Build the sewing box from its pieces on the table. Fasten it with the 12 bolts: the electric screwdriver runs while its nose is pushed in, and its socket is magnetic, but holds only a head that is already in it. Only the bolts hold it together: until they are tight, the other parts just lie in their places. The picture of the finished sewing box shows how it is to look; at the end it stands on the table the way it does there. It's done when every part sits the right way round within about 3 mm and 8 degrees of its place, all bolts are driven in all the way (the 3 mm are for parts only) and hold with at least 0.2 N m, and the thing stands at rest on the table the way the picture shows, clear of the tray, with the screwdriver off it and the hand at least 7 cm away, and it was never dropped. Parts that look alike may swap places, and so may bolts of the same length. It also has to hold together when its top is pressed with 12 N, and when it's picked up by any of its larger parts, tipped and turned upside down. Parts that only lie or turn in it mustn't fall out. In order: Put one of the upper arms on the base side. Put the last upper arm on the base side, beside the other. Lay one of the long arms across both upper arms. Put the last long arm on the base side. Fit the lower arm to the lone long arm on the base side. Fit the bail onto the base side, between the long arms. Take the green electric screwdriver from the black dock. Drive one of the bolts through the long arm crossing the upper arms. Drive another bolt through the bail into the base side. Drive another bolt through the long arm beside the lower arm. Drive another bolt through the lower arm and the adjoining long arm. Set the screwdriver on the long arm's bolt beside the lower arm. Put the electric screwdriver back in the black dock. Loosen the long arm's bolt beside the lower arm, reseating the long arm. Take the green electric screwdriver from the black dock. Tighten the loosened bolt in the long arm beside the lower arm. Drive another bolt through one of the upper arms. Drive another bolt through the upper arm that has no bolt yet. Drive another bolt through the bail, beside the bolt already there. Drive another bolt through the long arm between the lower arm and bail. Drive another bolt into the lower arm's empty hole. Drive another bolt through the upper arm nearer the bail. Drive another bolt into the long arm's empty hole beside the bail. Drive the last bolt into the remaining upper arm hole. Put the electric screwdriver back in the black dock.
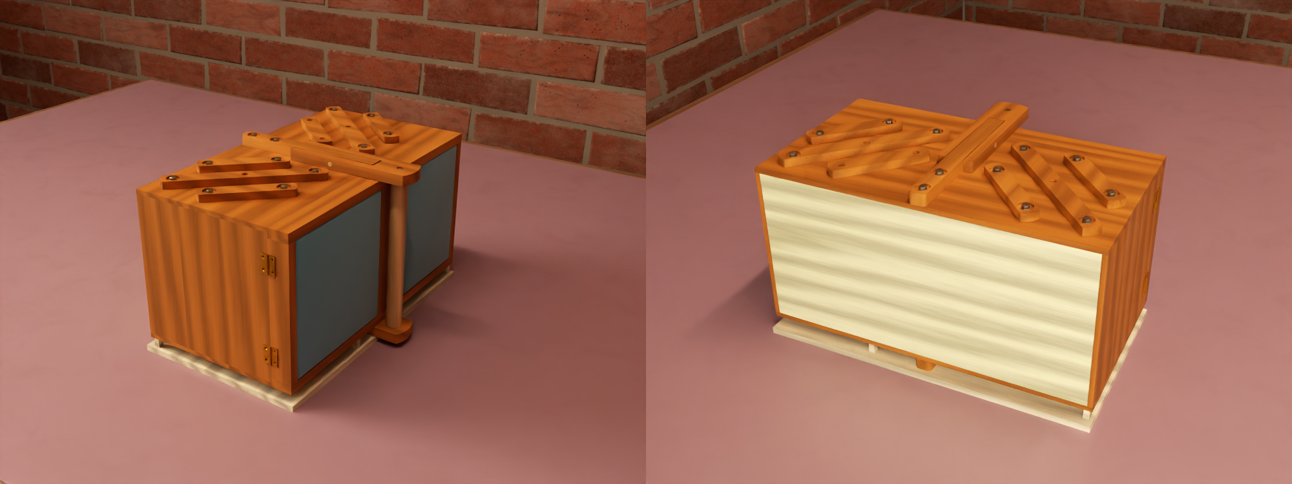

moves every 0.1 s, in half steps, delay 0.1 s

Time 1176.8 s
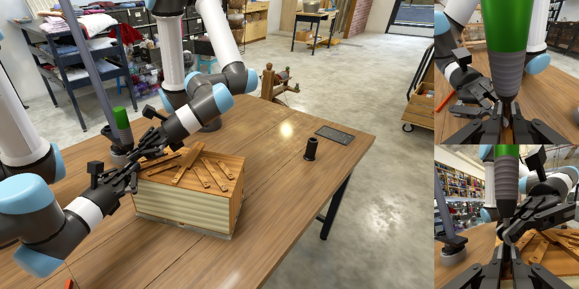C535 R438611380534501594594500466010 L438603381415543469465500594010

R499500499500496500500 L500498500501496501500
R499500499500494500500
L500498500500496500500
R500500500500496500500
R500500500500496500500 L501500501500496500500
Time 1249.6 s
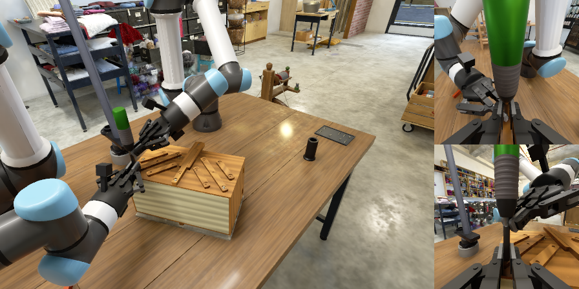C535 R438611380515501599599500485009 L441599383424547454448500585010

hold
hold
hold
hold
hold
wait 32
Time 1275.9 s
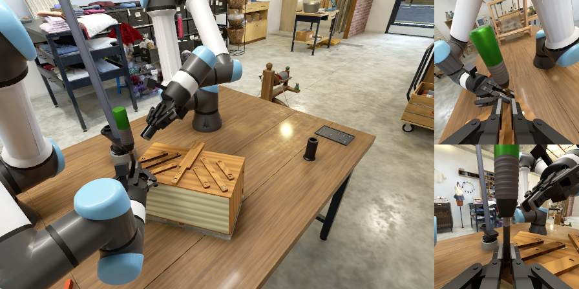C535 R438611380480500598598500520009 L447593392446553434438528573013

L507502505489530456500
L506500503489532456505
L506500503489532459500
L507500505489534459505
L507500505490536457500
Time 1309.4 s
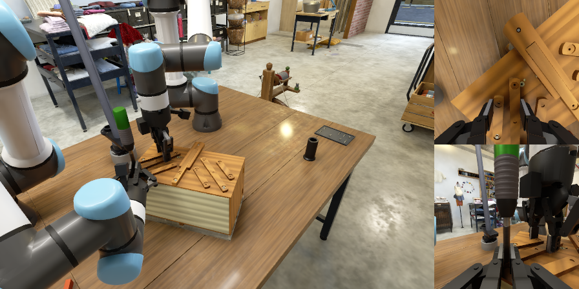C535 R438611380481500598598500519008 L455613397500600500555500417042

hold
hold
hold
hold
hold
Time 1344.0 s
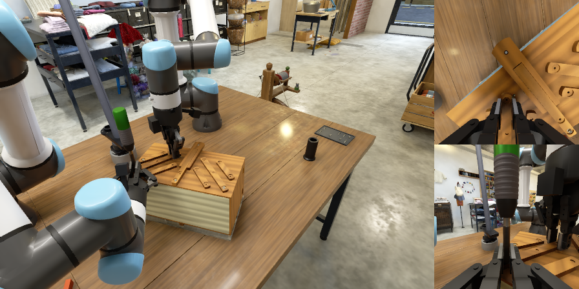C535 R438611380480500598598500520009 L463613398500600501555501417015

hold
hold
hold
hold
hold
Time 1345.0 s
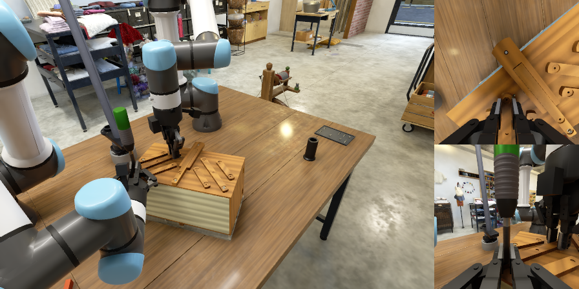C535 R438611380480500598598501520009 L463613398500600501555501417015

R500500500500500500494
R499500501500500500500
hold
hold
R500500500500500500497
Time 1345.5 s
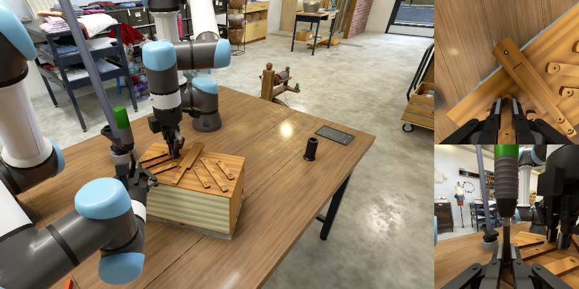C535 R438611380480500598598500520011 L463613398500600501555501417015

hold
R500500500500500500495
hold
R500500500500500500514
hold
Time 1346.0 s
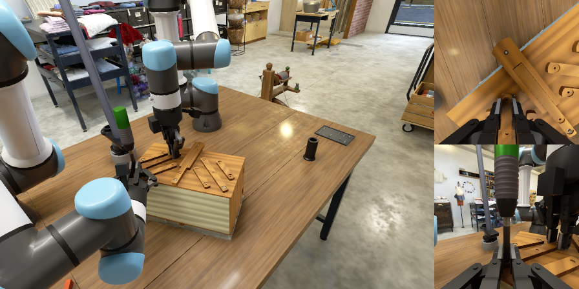C535 R438611380480500598598500520009 L463613398500600501555501417015

R500500500500500500497
R500500500500504500487
R500500500500508500500
R500498500500516500497
R500500500500522500500
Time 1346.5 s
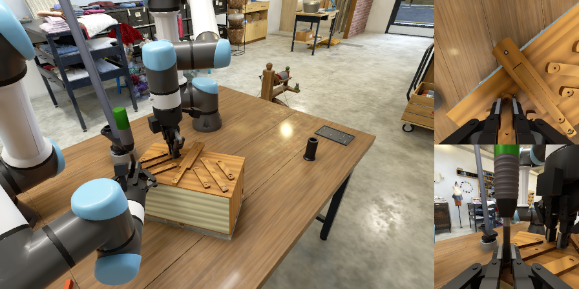C535 R438611380484500599599500516010 L463613398500600501555501417015

R499500499500528500495
R500500497500530500500
R499500499500530500515
R499500499500530500500
R499500499500530500495
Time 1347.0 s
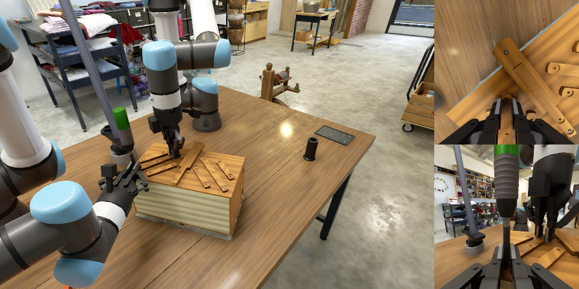C535 R438611380509500600600500491015 L463613398500600501555501417015

R500500500499530501500
R499500501499532501500
R499500501499532499500
R499500501499530499500
R499500501500528500500
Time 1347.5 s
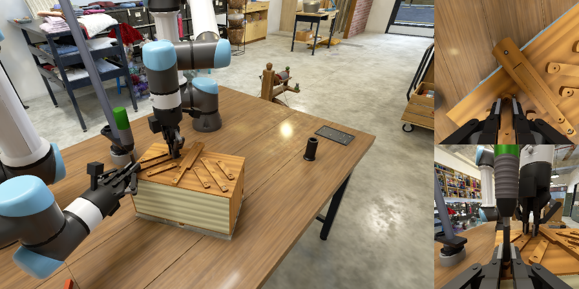C535 R438611380538500592592500462010 L463613398500600501555501417015

R499500501500522500500
R499500501499516501500
R499500501499508501500
R499498501500502500500
hold
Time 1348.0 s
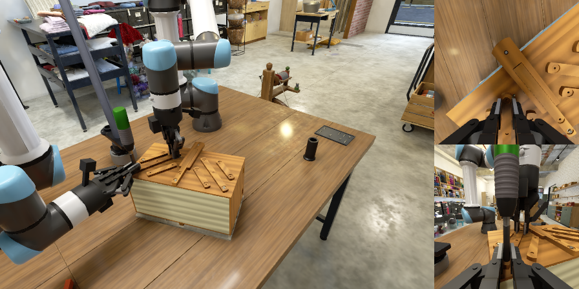C535 R438611380556500583583500444010 L463613398500600501555501417015

hold
R497500500500498500495
R497500500500498500495
R499500501500498500495
hold
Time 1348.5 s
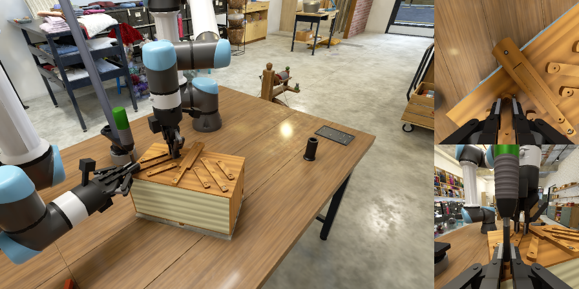C535 R437611380555500583583500445009 L463613398500600501555501417015

R499500501500500500500
hold
hold
hold
hold
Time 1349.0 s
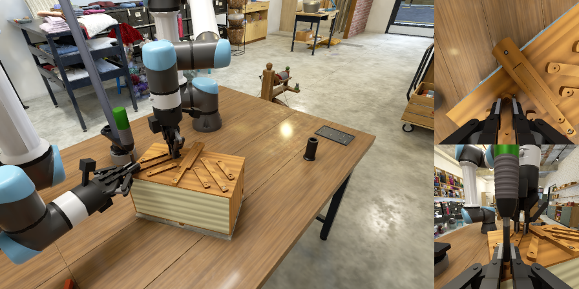C535 R437611380556500583583500444009 L463613398500600501555501417015

hold
hold
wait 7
R499500501500498500500 L499500501499498499500
R499500501500496500500 L496500504499494499500
R499498501500494500500 L494500505500494500500
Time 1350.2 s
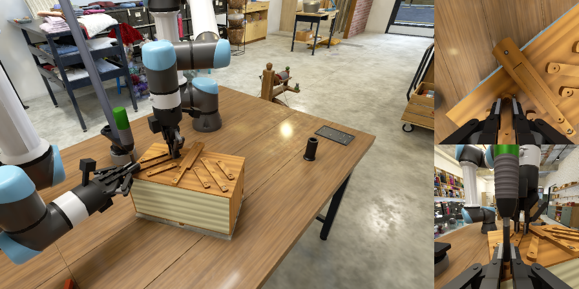C535 R437611380555500583583500445009 L463613398500600500556500417015

R499498501500492500500 L497500503
R499498501500492500500 L500500500500502500500
R500498500500494500500 L502498496500506500500
R500500500501494499500 L503498494500508500500
R500500500501494499500 L505498493
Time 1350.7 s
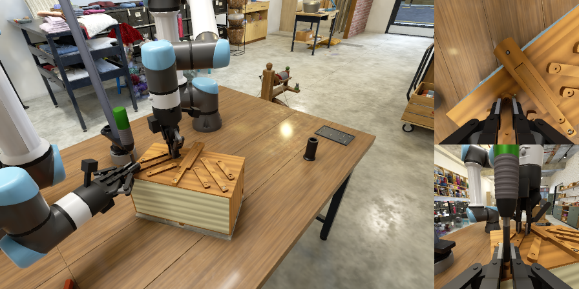C535 R438611380550501587587499450009 L463613398500600500555500417015

R500500500500494500500 L501498499
R500500500500494500500 L499498501500498500500
R500500500500494500500 L497498506500494500500
R500500500500494500500 L495498507500492500500
R500500500500496500500 L497500506500494500500
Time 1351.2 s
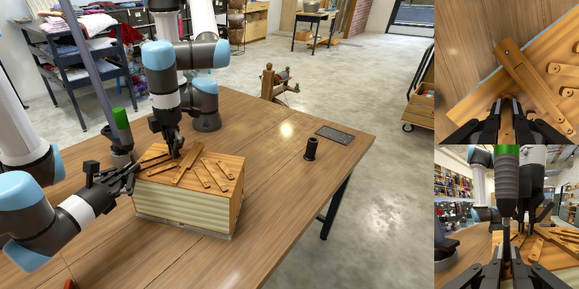C535 R438611380545500589589499455010 L463613398501600500556500417015

R500500500500496500500 L497500503
R500500500500494500500 L500500500501502501500
R500500500500494500500 L503500497501506501500
R500500500500494500500 L504500496500508500500
R500500500500494500500 L504500496
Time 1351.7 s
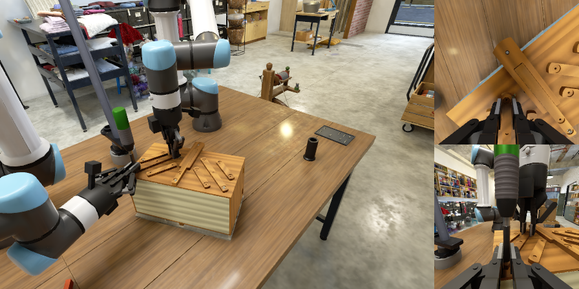C535 R438611380541500591591499459010 L463613398500600500555500417015

R500498500500494500500 L503500497500502500500
R500498500500494500500 L500500503500498500500
R500498500500494500500 L498502504500494500500
R500498500500494500500 L495502507500492500500
R500498500500494500500
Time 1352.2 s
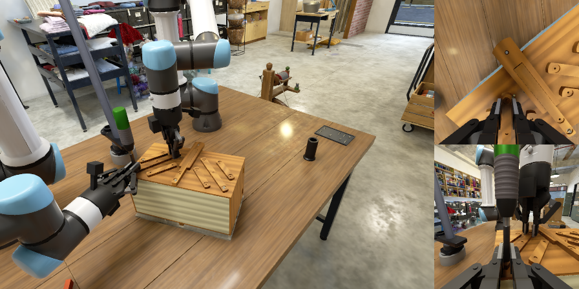C535 R438611380535501594594500465010 L463613398500600500557500418015

R500498500501494499500
R500498500501494499500 L500500500501502499500
R500500500500494500500 L503502497501506499500
R500500500500494500500 L503500494500508500500
R500500500500494500500 L505500493
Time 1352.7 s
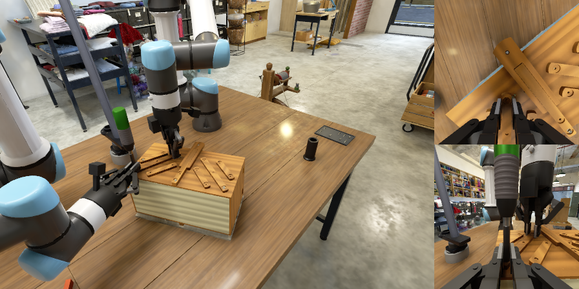C535 R438611380530500596596499470010 L463613398501600500555500416015

R500500500500494500500 L503500497500502500500
R500500500500494500500 L499500501500496500500
R500500500500494500500 L498500504500494500500
R500500500500494500500 L495500507500492500500
R500500500500494500500
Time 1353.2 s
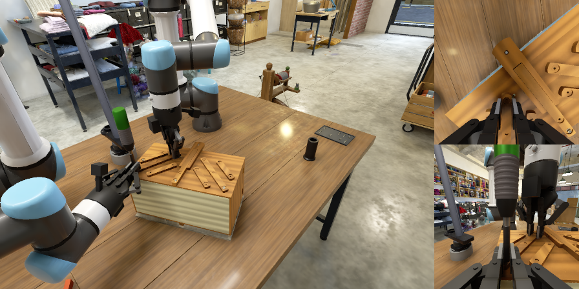C535 R438611380524500597597499476009 L463613398501600500557500418015

R500500500501494501500 L499500501
R500500500500494500500 L501500499501502501500
R500500500500494500500 L503500494501506501500
R500500500500494500500 L505500493500508500500
R500500500500496497500
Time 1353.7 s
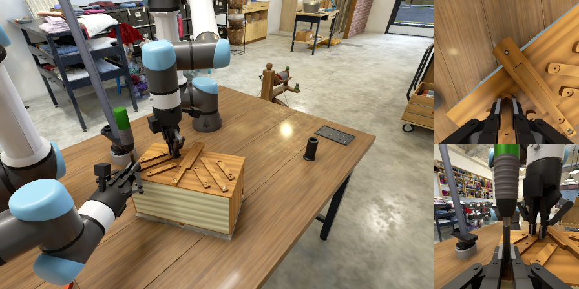C535 R438611380519500598598500481009 L463613397500600500555500417015

R500500500501494501500 L501500499
L500500503500498500500
R500500500500496500500 L498500504500494500500
R500500500499494499500 L495500507500492500500
R501500501500494503500
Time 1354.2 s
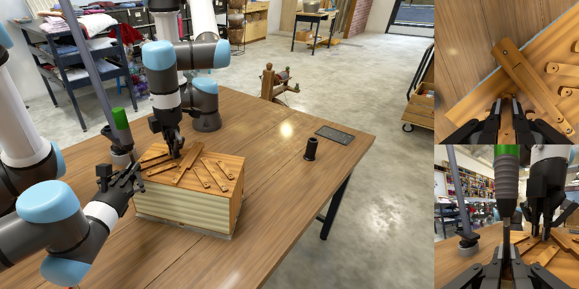C535 R438611380514500599599500486009 L463613398500600500557500418015

R500498500500494500500
R500498500500494500500 L500500500500502500500
R500500500500494497500 L503500494500506500500
R500500500500494497500 L505500493501508501500
R500500500500494500500 L503500494500506500500
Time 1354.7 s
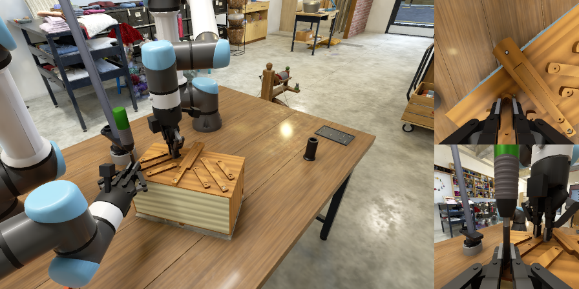C535 R438611380508500600600499492009 L463613397500600500555500416015

R500500500500494500500 L501500499500500500500
R501500501500494500500 L499500501500496500500
R500500500500496500500 L496500504500494500500
R500500500500496500500 L494502505500492500500
R500498500500494500500 L496502504500494500500
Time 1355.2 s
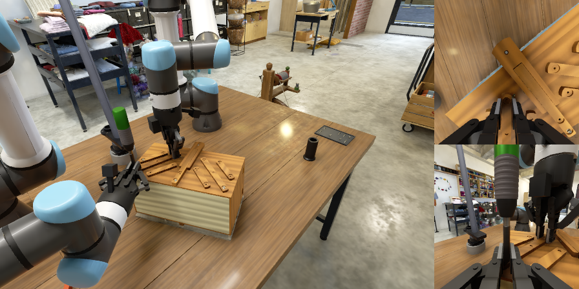C535 R438611380503500600600499497010 L463613398500600500556500417015

R500498500500494500500 L499500501500498500500
R500498500500496500500 L500500500500502500500
R500498500500494500500 L502500496500506500500
R500498500500494500500 L503500494500508500500
R500500500500494500500 L505500493
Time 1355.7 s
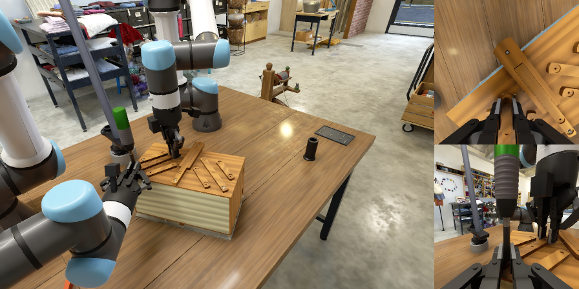C535 R438611380497501600600499503010 L463613397501600500555500416015

R500500500500494500500 L503500497
R501500501500494500500 L500500503500498500500
R501500501500494500500 L497500506500494500500
R501500501500494500500 L495500507500492500500
R501500501501494499500 L497500506500494500500
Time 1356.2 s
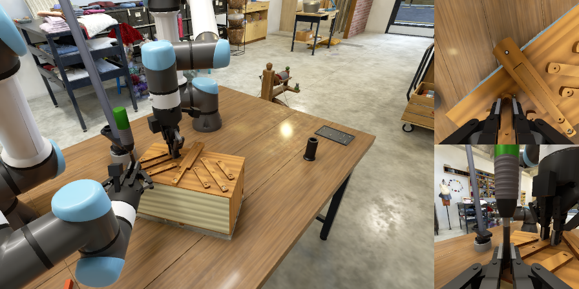C535 R438611380491501600600500509010 L463613398501600500557500418015

R501500501501496499500 L500500503
R500500500500496500500 L500500500501502501500
R500500500500494500500 L502500496501506501500
R500500500500494500500 L505500493500508500500
R501500499500494500500 L505500493
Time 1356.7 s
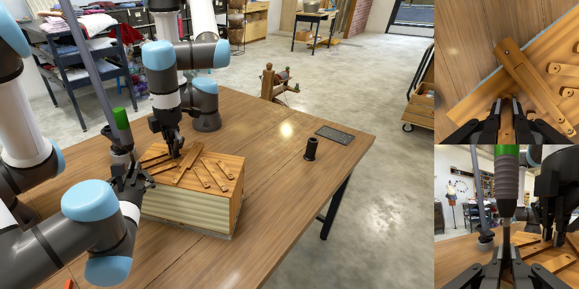C535 R438611380487500599599499513010 L463613398500600500555500417015

R500500500500494500500 L502500496
R503500500500494500500 L499500501500496500500
R501500499500494500500 L497500503500494500500
R501500499500494500500 L497500506500492500500
R501500499499494501500
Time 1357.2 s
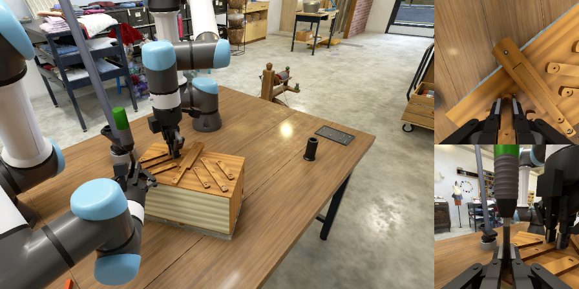C535 R438611380482500598598499518009 L463613398500600500556500417015

R501500499500494500500
R501500499501494499500 L500500500500502500500
R501500499500496500500 L503500497500506500500
R503500500500496500500 L503500494500508500500
R500502500500494497500 L503500494
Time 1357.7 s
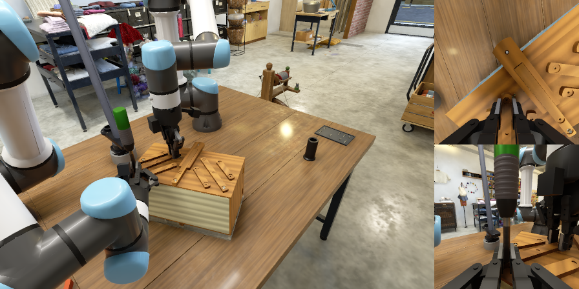C535 R438611380476500597597499524009 L463613398500600500555500417015

R503500500500494500500 L500500497500502500500
R503500500499494501500 L499500501500498500500
R503500500500496500500 L497500503500496500500
hold
hold
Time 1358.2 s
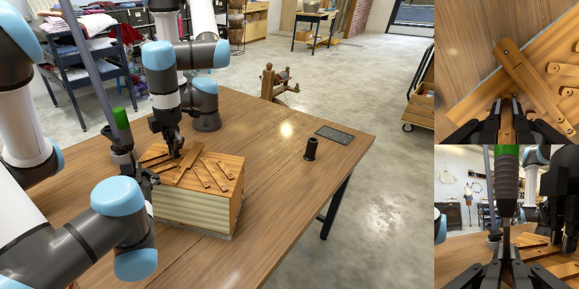C535 R438611380471500596596499529009 L463613398501600500555500417015

hold
hold
hold
hold
hold
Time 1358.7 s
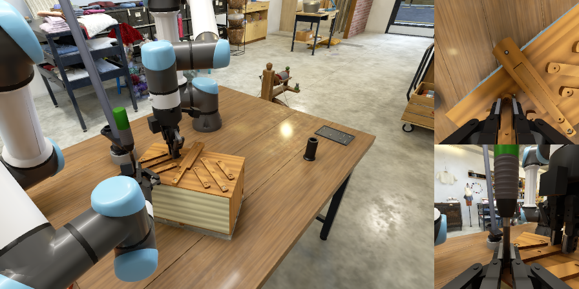C535 R438611380471500596596499529009 L463613398501600500556500417015

hold
hold
hold
hold
hold
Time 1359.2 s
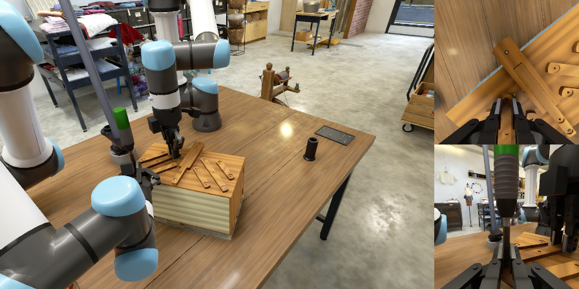C535 R438611380471500596596500529009 L463613398501600500556500417015

hold
hold
hold
hold
hold
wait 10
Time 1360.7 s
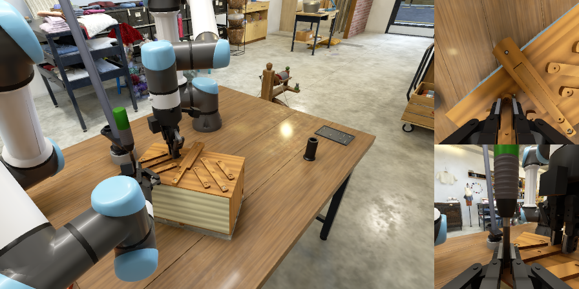C535 R438611380471500596596500529009 L463613398501600500556500417015

hold
hold
hold
hold
hold
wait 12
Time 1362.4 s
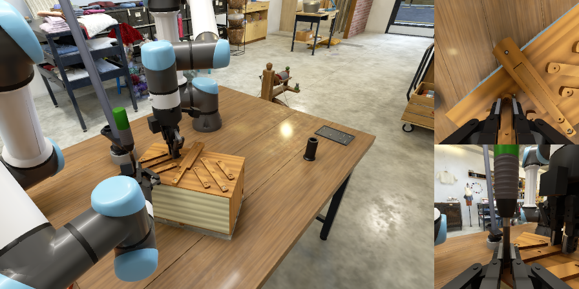C535 R438611380471500596596500529009 L463613398501600500556500417015

hold
hold
hold
hold
hold
R501500499
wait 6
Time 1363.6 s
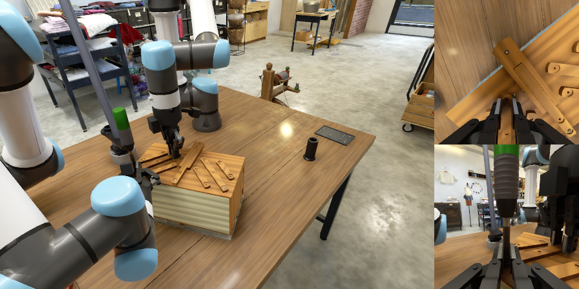C535 R438611380471500596596499529009 L463613398501600500556500417015

hold
hold
hold
hold
hold
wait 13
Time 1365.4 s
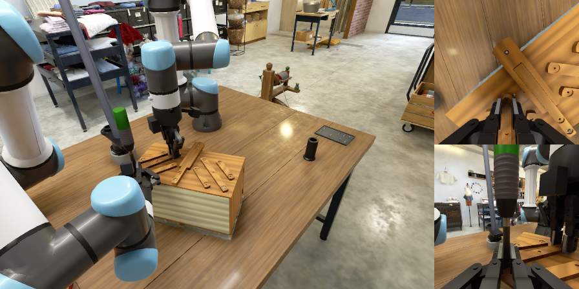C535 R438611380471500596596500529009 L463613398501600500556500417015

hold
hold
hold
hold
hold
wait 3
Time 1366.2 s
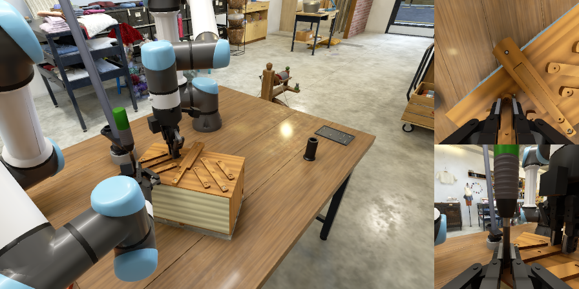C535 R438611380471500596596500529009 L463613398501600500556500417015

hold
hold
hold
hold
hold
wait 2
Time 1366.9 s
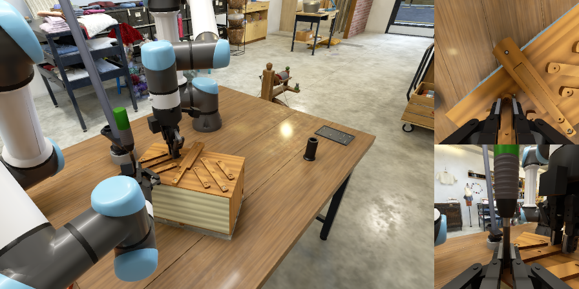C535 R438611380471500596596500529009 L463613398501600500556500417015

hold
hold
hold
hold
hold
hold
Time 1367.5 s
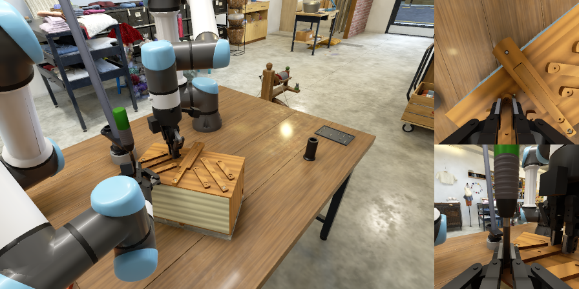C535 R438611380471500596596500529009 L463613398501600500556500417015

hold
hold
hold
hold
hold
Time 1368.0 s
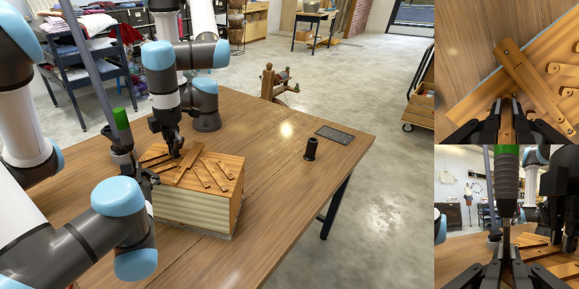C535 R438611380471500596596500529009 L463613398501600500556500417015

hold
hold
L500500500
hold
hold
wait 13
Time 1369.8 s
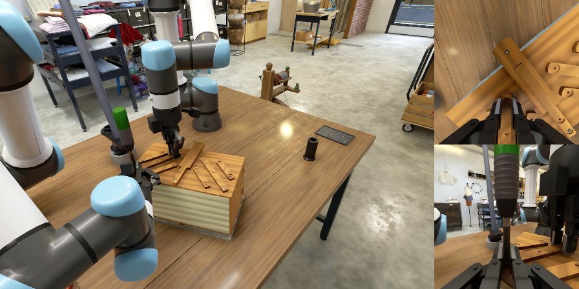C535 R438611380471500596596500529009 L463613398500600500556500417015

hold
hold
hold
hold
hold
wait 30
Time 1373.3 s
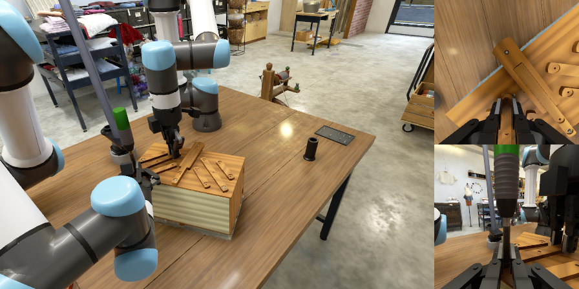C535 R438611380471500596596500529009 L463613398500600500556500417015

hold
hold
hold
hold
hold
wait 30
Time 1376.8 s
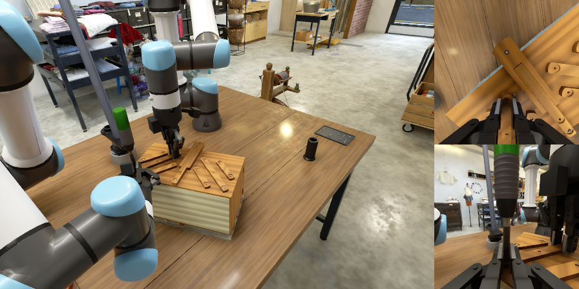C535 R438611380471500596596500529009 L463613398500600500556500417015

hold
hold
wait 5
L499498499
hold
hold
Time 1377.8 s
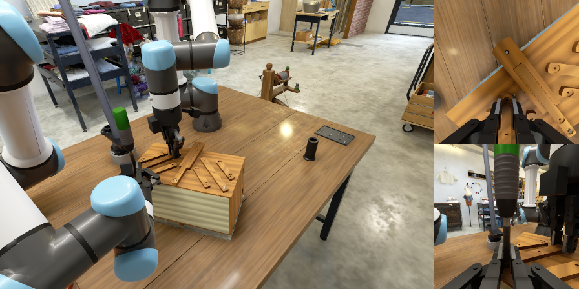C535 R438611380471500596596500529009 L463613398500600500556500417015

L500496500
hold
hold
hold
hold
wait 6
